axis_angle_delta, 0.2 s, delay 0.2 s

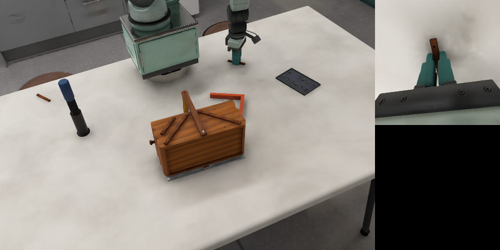R 107 291 13, 0 0 -100, 67 -74 0, 11. Camera 1240 -337 920, -67 22 -70, 39 92 -8

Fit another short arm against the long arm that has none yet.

position: 3.8 -0.1 3.8; rotation: 0.00 0.01 -1.00 11.6; gripper: 0.0
